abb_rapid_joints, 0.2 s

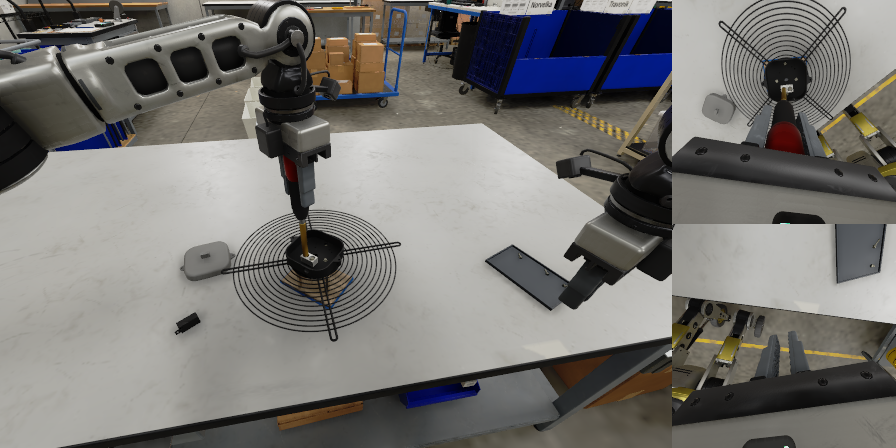R joints 81 74 -71 124 -86 99 20, 348 -301 942, -1 0 -100, 50 -87 0, 14. L joints 98 17 -85 75 -85 98 7, 506 58 988, 0 -2 -100, -77 -63 1, 35. Torso joints 359. Base. Head 0 40. Camera 125 0 1242, 77 0 -64, 0 -100 0
T_ROB_R: MoveAbsJ [80.6,74.0,-71.2,123.7,-86.4,99.4,19.8], vmax, fine, tool0;
T_ROB_R: g_MoveTo 13.9;
T_ROB_L: MoveAbsJ [97.5,17.3,-85.3,74.6,-84.6,97.5,7.2], vmax, fine, tool0;
T_ROB_L: g_MoveTo 34.6;
Set_torso [358.8];
Set_base [0.0,0.0,0.0];
Set_head [0.0,40.0];

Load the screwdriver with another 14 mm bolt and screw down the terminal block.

T_ROB_R: MoveAbsJ [80.6,74.1,-71.2,123.8,-86.4,99.4,19.8], vmax, fine, tool0;
T_ROB_L: MoveAbsJ [97.8,17.3,-85.3,74.9,-84.6,97.9,7.6], vmax, fine, tool0;
T_ROB_L: g_MoveTo 24.7;
Set_base [-0.1,0.2,0.0];
Set_head [-0.1,40.0];
